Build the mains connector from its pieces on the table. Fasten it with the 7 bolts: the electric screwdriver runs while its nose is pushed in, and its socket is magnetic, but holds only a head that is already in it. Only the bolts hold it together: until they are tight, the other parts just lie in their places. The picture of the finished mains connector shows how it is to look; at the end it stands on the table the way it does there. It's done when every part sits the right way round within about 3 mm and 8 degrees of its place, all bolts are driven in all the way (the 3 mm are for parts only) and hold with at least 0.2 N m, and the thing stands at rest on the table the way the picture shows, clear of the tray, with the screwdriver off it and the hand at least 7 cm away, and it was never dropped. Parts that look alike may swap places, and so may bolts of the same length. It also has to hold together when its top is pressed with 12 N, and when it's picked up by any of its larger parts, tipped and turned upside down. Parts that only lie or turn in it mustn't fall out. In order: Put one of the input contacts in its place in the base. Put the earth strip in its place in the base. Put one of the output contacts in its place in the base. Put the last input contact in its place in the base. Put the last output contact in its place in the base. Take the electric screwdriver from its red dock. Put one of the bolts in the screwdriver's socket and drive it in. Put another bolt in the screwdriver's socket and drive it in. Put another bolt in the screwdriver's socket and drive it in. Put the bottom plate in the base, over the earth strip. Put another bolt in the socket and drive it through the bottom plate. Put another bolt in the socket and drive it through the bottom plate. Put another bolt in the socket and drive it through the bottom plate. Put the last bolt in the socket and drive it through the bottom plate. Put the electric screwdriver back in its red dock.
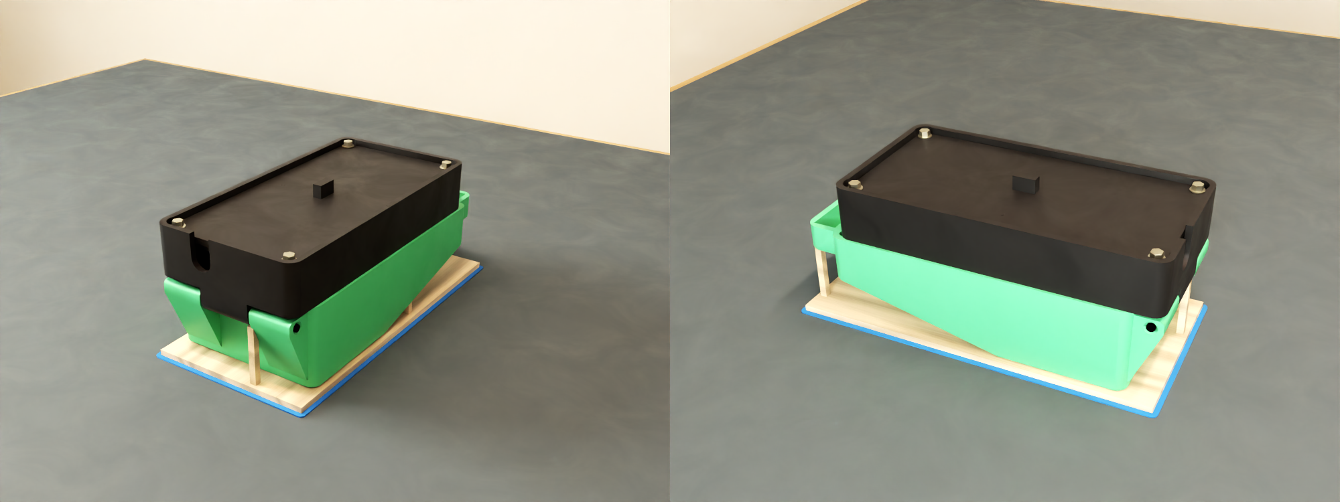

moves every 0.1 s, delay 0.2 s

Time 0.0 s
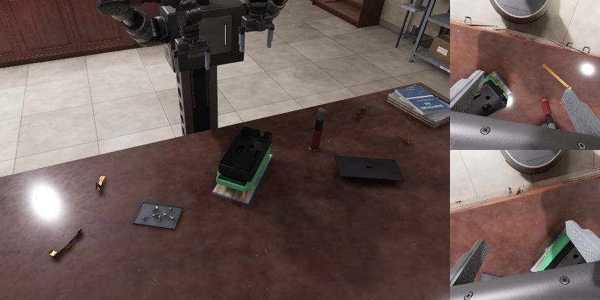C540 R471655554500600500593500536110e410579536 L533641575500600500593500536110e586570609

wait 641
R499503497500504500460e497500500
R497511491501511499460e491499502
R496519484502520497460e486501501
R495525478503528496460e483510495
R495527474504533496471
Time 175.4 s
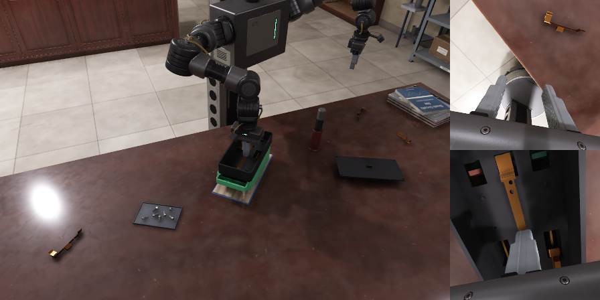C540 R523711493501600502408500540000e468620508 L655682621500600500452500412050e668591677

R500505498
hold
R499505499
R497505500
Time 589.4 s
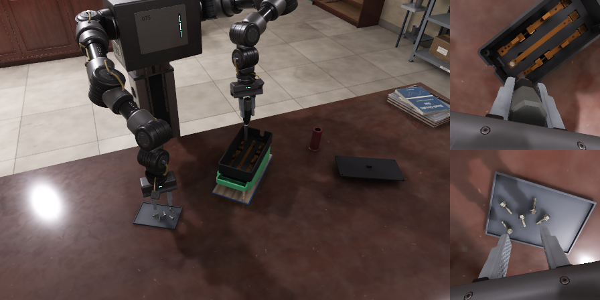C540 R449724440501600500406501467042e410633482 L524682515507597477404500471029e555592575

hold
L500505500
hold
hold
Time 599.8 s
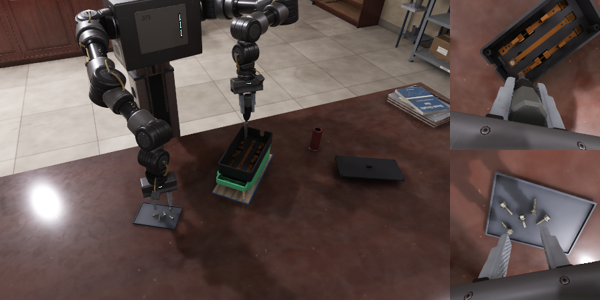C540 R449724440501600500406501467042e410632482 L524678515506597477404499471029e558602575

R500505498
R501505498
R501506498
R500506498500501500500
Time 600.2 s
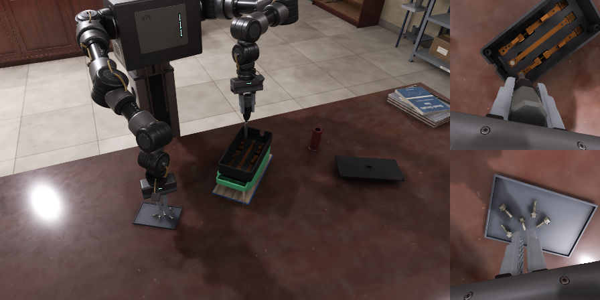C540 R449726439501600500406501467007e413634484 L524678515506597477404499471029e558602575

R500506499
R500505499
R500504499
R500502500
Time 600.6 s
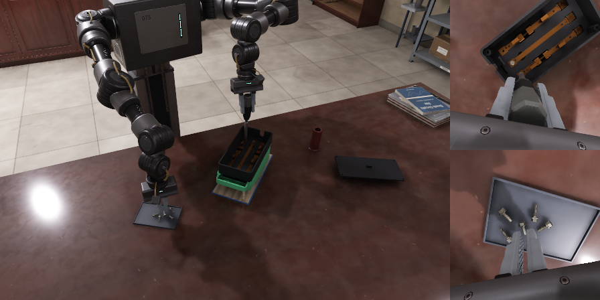C540 R449728439501600500405501468007e416637486 L524678515506597477404499471029e558602575

R500502500
R500502500
R500503500
R500503501
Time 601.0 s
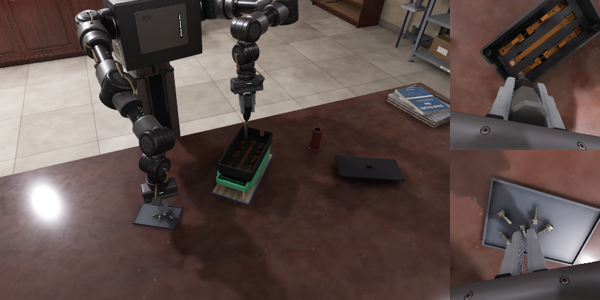C540 R449729438501600500405501468007e418638487 L524678515506597477404499471029e558602575

R499503500
R499503500
R500503500
R500503500
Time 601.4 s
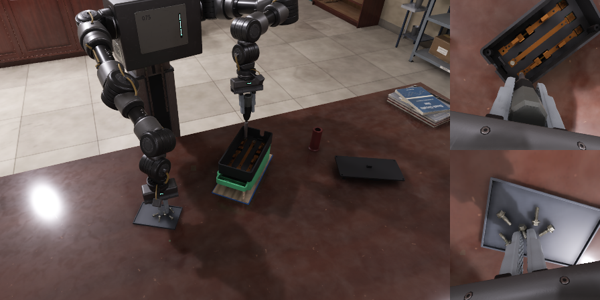C540 R449731438501600500405501468007e418639487 L524678515506597477404499471029e558602575

hold
R500500500
hold
hold
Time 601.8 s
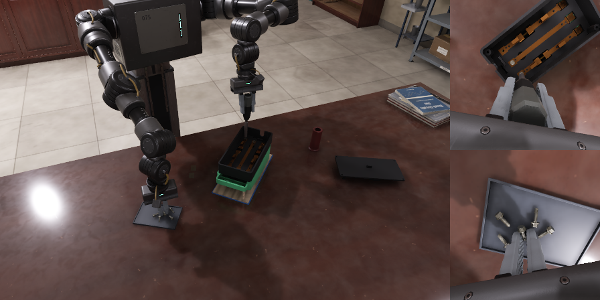C540 R449731438501600500405501468007e419639488 L524678516506597477404499471029e558602575

hold
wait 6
R500500500500500500493
hold
R499498501
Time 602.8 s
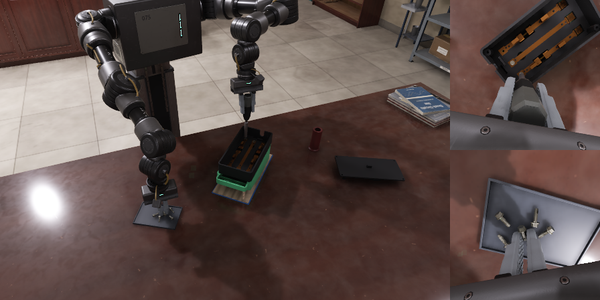C540 R449731438501600500405501468007e419639488 L524678515506597477404499471029e558602575

R499492501
R499485500
R500481500
R501481501
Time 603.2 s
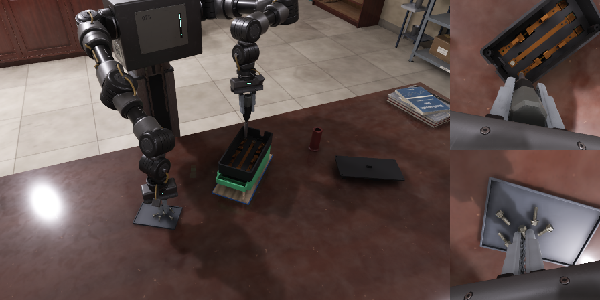C540 R449728438501600500405501468004e416637486 L524678515506597477404499471029e558602575

R501487501
R500495501
hold
hold
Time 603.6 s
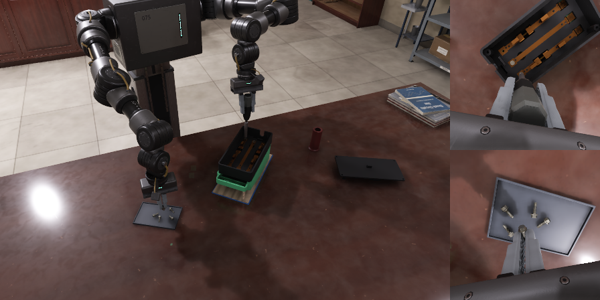C540 R449723439501600500405501468004e413633484 L524678515506597477404499471029e558602575

hold
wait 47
R500500502 L500498500
R503499510501496497500 L500492500e499490501
R506498520502492493500 L499485500e497479502
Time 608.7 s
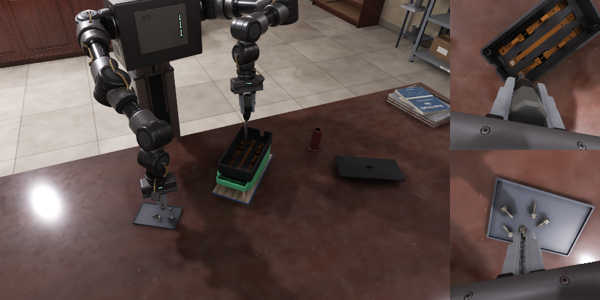C540 R449723438501600500405501468004e413633484 L524678515506597477404499471029e558602575

R510497530502486487500 L496479499e493471501
R513496537502481483500 L491477498e488470499
R515495539502478479500 L488475495501500500500e483465496
R516495538501477477500 L485475493502500499500e477463493
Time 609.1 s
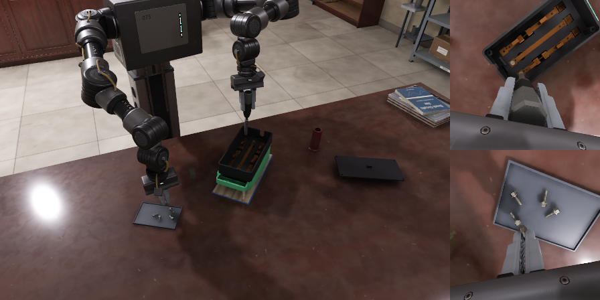C540 R452723447512599502411511456004e395632478 L523673515506597477404499471029e556592576

R515495536500477476500 L480483491e474469489
R514496534498477475500 L474495489
R513495532496478475500 L471505488
R512496531494478475500 L470511489
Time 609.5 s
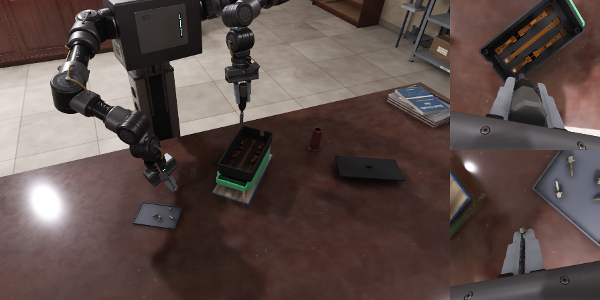C540 R459721461539592510436535431004e376636476 L516665512507598479404501471029e547581572

R513495531493479474500 L470515491
R512494532491481474500 L470517492499501500500e479508480
R512494532490482473500 L469517493
R512494532488484473500 L468515494
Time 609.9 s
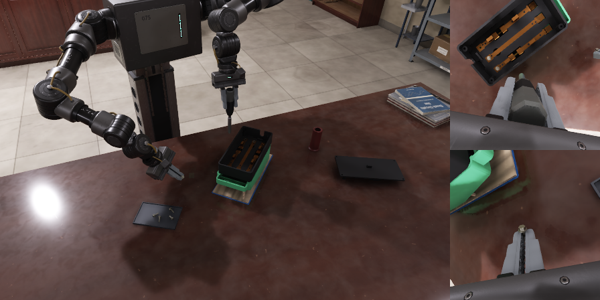C540 R464719473563575518473543414004e362643479 L504670508507598479404501471029e538585563

R512496533487485472500 L468513495
R512495535486487472500 L469510495499500500500
R512494536486489473500 L471502496
R513492537485490473500 L473494497499501501500
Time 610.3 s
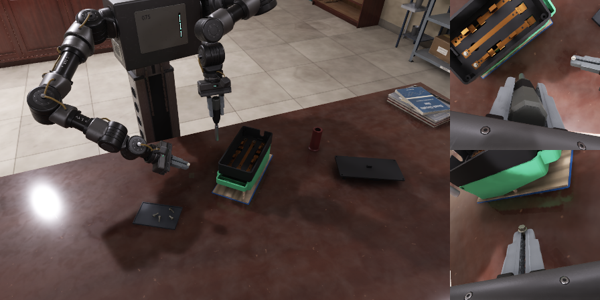C540 R468717486583552523507531405004e355653484 L492676505507597479404501472029e529588556

R514493537487492476500 L478492498
R515495533489495480500 L484495499
R517499524493497487500 L488500500
R517501515496499493500 L492502500
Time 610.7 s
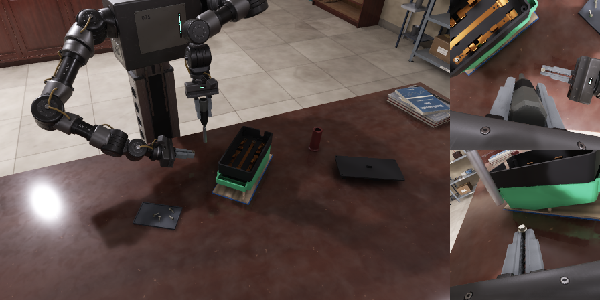C540 R473714500593526527526507404004e354664490 L482675504506597477404500473029e523588553

R512501507 L495502500
R505501503 L498501500
hold
hold
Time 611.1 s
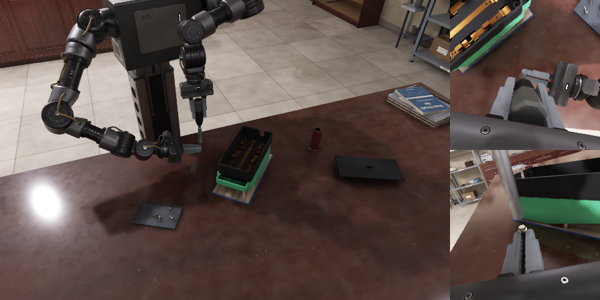C540 R479714506595519527527500404004e358668492 L479676503506597477404500473029e521588552

hold
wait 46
L500501500
L501503500
L501505500
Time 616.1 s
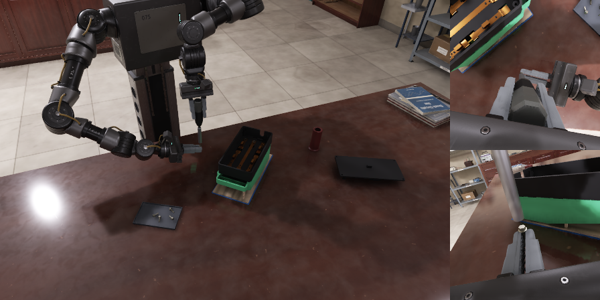C540 R479714506594519527527500404004e358668492 L479676503506597477404500473029e521589552

R500499500 L501506500
L500505501
L500504501
L500503500
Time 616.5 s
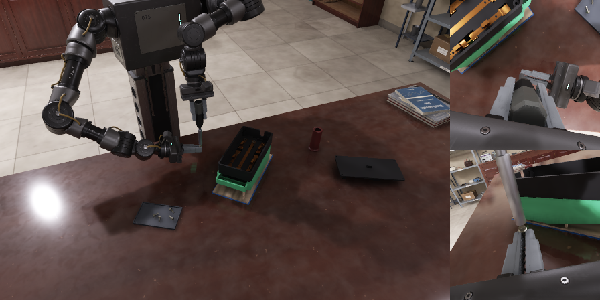C540 R479714505594519527527500404004e357668492 L479678503506597478404500473029e521590552

L500504500
hold
L500503501
L500503501
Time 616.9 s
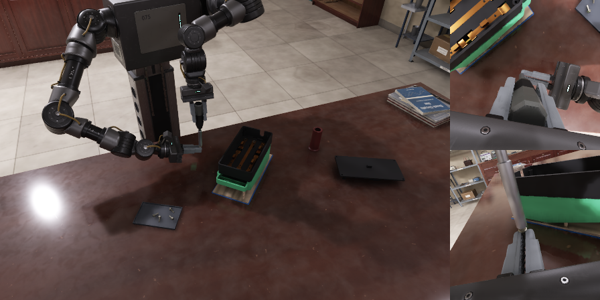C540 R479715505594520527527500404004e357668492 L479680503506597478404499473029e521591552

hold
L500503501
hold
hold
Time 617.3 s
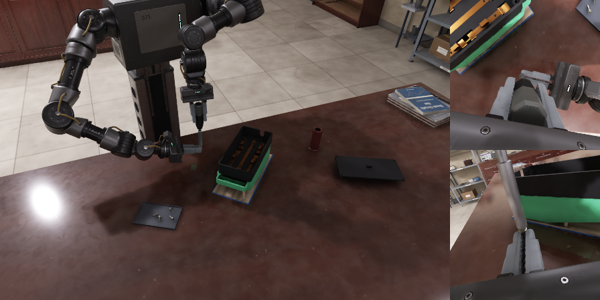C540 R479714506594520527527500404004e358668492 L479680503506597477404500473029e521591552

L500503501
hold
L500503501
L500503501
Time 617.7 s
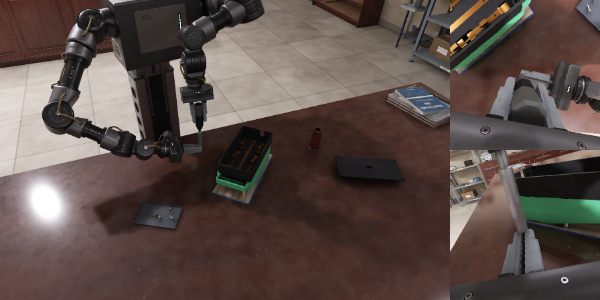C540 R479714505594519527527500404003e358668492 L479680503506597477404499473029e521592552

hold
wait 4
L500500501
L500498501
L500498501
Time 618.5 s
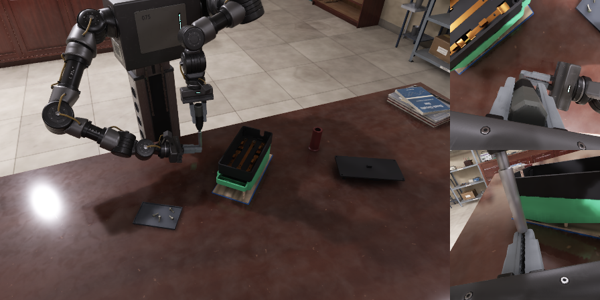C540 R479714505594519527527500404003e358668492 L479680503506597477404499473029e521592551

hold
hold
R500501500500500500515
R500501500500500500505
hold
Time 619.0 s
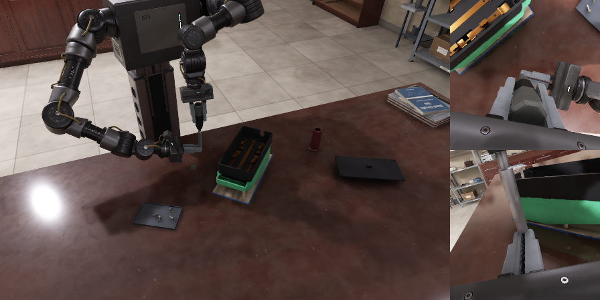C540 R479714506594519527527500404003e358668492 L479680503506597477404500473029e521591552

R499500501
L499498500
L500497500
L500496501
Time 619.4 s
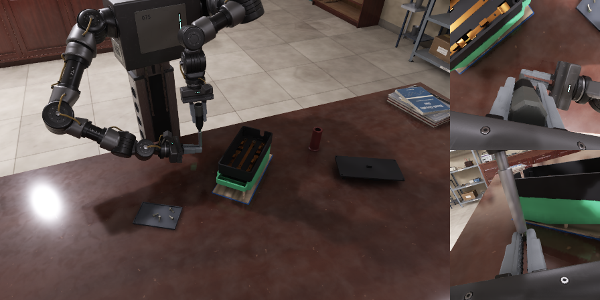C540 R479714505594519527527500404007e357668492 L479680503506597477404500473029e521591552

L500494501
L500493501
L500491501
L500490501
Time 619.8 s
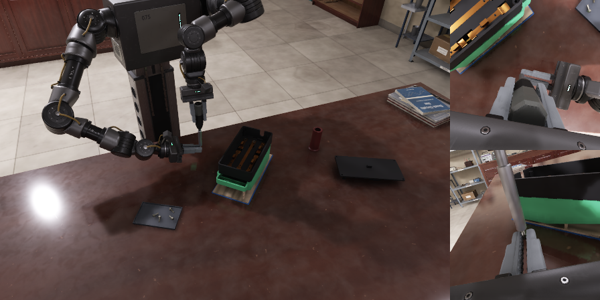C540 R479714506594519527527500404007e357668492 L479679503506597477404500473029e521590552

L499490500
L500492500
L500495500
hold
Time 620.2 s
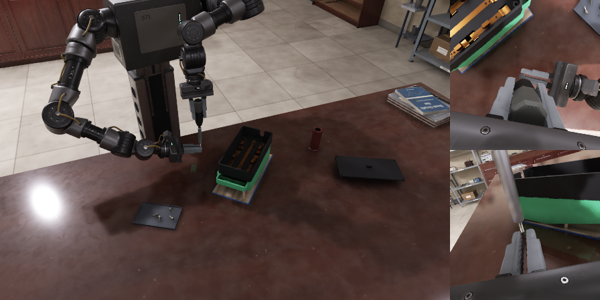C540 R479714506594519527527500404007e357668492 L479675503506597477404500473029e521588553

hold
hold
hold
hold
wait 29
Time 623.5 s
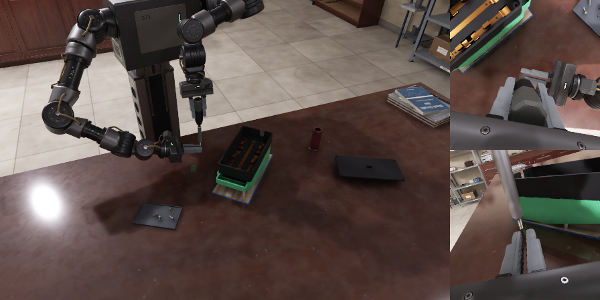C540 R479714506594519527527500404007e357668492 L479675503506597477404500473029e521588553

hold
hold
hold
hold
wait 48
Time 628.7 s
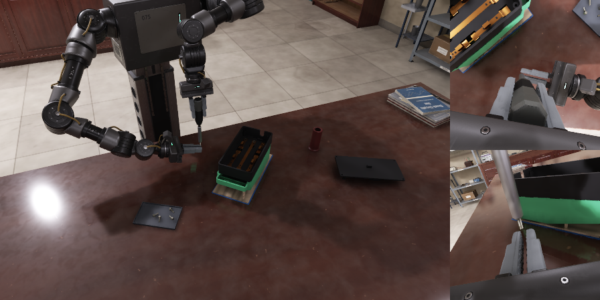C540 R479714506594519527527500404007e357668492 L479675503506597477404500473029e521588553

hold
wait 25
R498499500500500501540 L501497501
R489497497501500502540 L504491501500499500500e501490505
R479493494503501505540 L509484501e502481509
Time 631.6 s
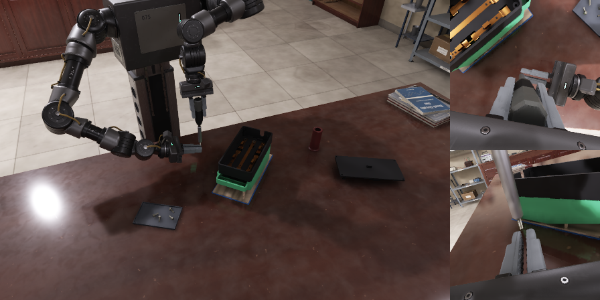C540 R479714506594519527527500404007e357668492 L479675503506597478404500473029e521588553

R470488492509503513537 L516481502e507476513
R466484490514506521500 L523480504499499500500
R466485489517509526500 L531482505500498500500
R469487489517511528500 L536485505500498500500
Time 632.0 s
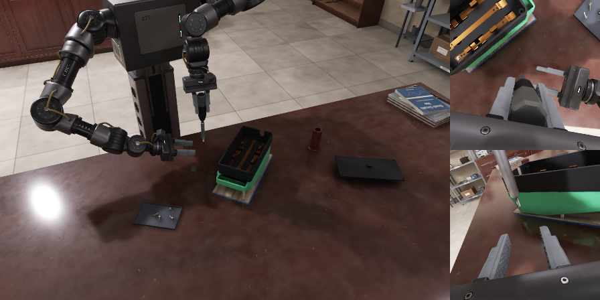C540 R468710502591531526522515404050e348659489 L485668504506597477404500472029e524580557

R472488488517512528500 L539489503500498500500
R473488488516514528500e497461488 L541493503500498500500
R473489489515516528500 L541496504500497500500
R473488490513517527500 L541498505500497500500
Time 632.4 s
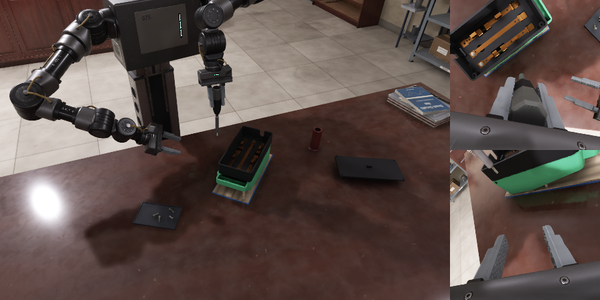C540 R456705498579558522495541409050e342644485 L500664505507597477405499469029e534578564

R473489490512519527500 L541499506500497500500e522500519
R472488490510521527500 L541498506
R472488491509522527500 L541498506500498500500
R472487490507522526500e521466490 L541498506500497500500
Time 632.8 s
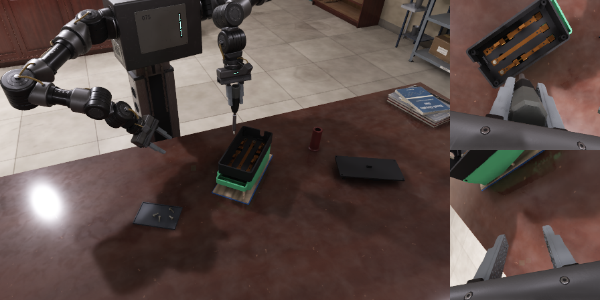C540 R445700494558580516457547423050e344632481 L516664508507597478406499465029e544578571

R471487489506524525500 L541500506
R469486489504525525500 L538503505500498499500
R466486489502525525500e523466493 L531510505
R465483487500525523500e523455496 L523514503
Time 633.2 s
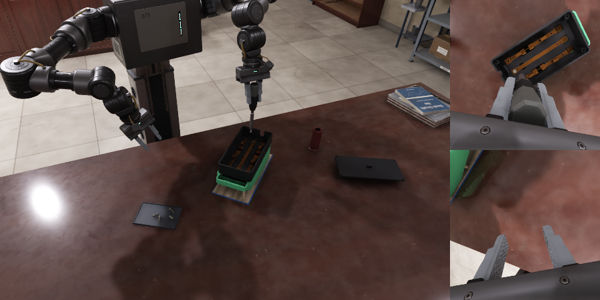C540 R433695490532594508422532447050e351620478 L532664510508597478407499463029e552579577

R465483486499523521500e519451500 L515518502500499500500e510518504
R467484487498520518500e515457502 L510518501
R474493490498514513500e510473503 L505518501
R485501494499507507500 L502513500
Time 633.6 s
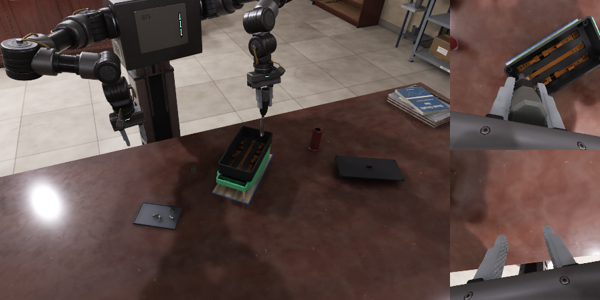C540 R420689485506600501404507475050e358603477 L540671511509597479408500461029e556585579

R492505497500503503500 L499508501
L499501500
hold
hold
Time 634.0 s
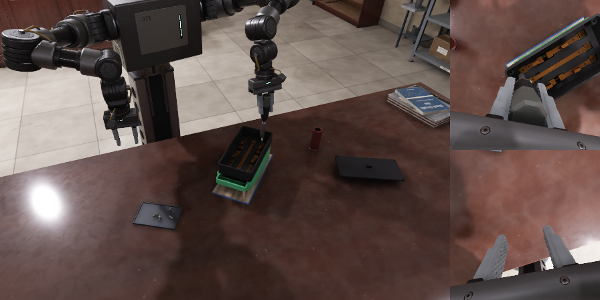C540 R416689483500600501402501481050e358600478 L540675510509597478408500461029e557588579

hold
hold
hold
hold
hold
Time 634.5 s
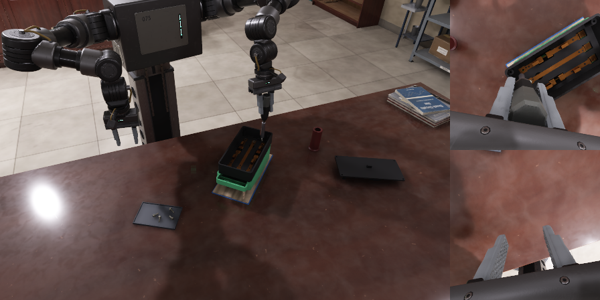C540 R416689483500600500402500481050e359600478 L540675510509597478408500461029e557588579

hold
hold
hold
hold
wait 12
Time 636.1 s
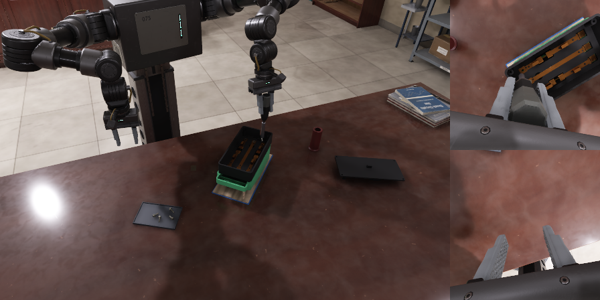C540 R416689483500600500402500481050e359600478 L540675511509597478408500461029e557588579

hold
hold
hold
hold
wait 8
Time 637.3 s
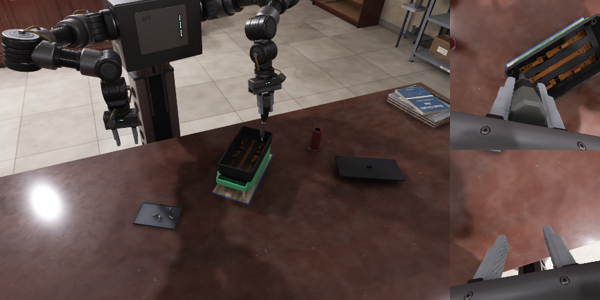C540 R416689483500600500402500481050e359600478 L540675511509597478408500461029e557588579

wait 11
L500499500
L500499498
L501500496
L501500494
L502500494499500500500
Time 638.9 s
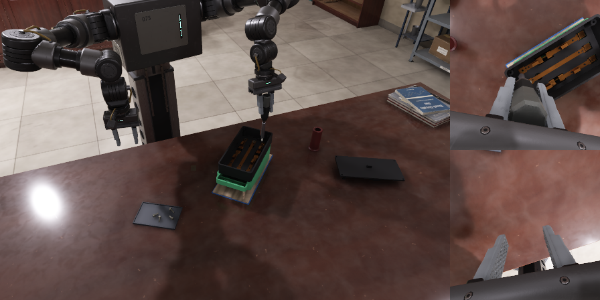C540 R416689483500600500402500481050e359600478 L540675510509597478408500461029e556588578

L501500496
L501501499
L500501500
L499501500
